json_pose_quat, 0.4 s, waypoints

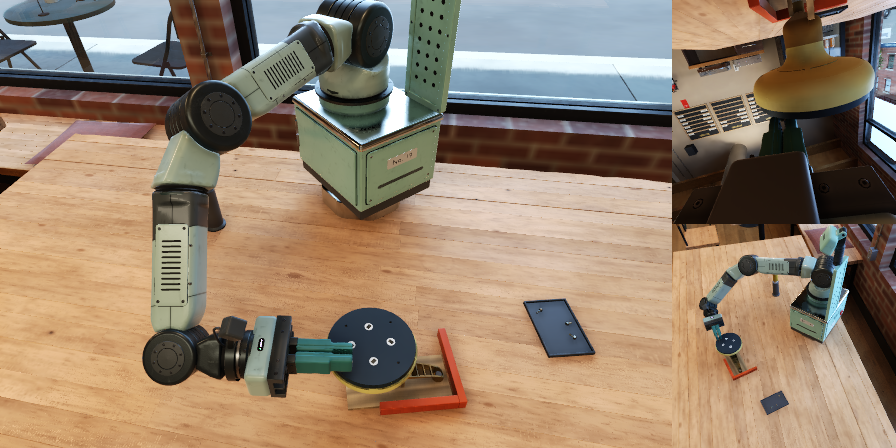R 332 414 144, -81 59 -2, -59 -81 1, 6. Camera 496 680 667, -39 -63 -67, -83 55 -4
{"arm": {"position": [0.332, 0.414, 0.144], "rotation": [0.211, -0.679, 0.225, 0.667], "gripper": 0.006}}

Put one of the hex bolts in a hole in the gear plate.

{"arm": {"position": [0.332, 0.414, 0.142], "rotation": [0.210, -0.680, 0.226, 0.665], "gripper": 0.003}}
